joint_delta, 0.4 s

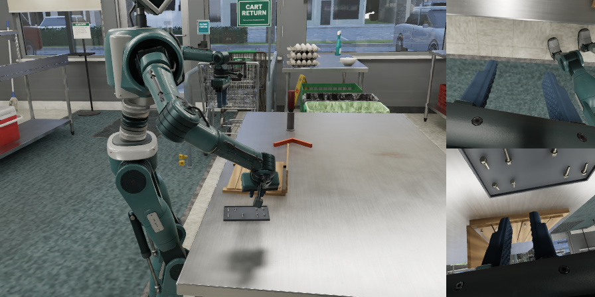R joints 10 72 -46 94 120 -49 84, 345 -309 67, 9 69 -72, -99 14 0, 23. L joints 72 76 -80 119 83 -85 13, 373 336 229, 0 0 -100, -50 -86 1, 56. Torso joints 475. Base. Camera -9 -1483 631, 19 93 -32, 98 -21 -2

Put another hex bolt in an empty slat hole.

R421453549389656481336502 B500500500
